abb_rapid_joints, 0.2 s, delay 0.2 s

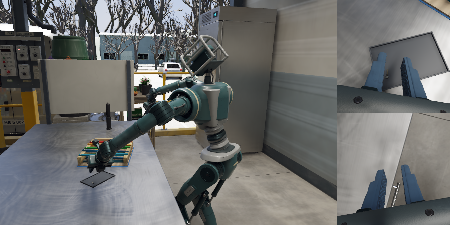R joints 103 21 -118 71 -91 63 65, 637 -156 917, 36 -10 -93, -22 -97 1, 24. L joints 71 113 -109 94 -23 26 -96, 310 601 834, 69 -14 -71, -35 -92 -16, 24. Torso joints 360. Base. Camera -654 1276 1387, 59 -78 -22, -80 -60 1
T_ROB_R: MoveAbsJ [103.1,20.8,-118.2,70.8,-91.0,62.5,64.9], vmax, fine, tool0;
T_ROB_R: g_MoveTo 24.1;
T_ROB_L: MoveAbsJ [71.1,112.6,-109.4,94.0,-22.7,26.2,-96.5], vmax, fine, tool0;
T_ROB_L: g_MoveTo 24.0;
Set_torso [359.5];
Set_base [0.0,0.0,0.0];

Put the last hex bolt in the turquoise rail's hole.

T_ROB_L: MoveAbsJ [82.9,114.6,-122.5,88.6,-10.9,30.1,-101.0], vmax, fine, tool0;
Set_base [0.1,0.0,0.0];
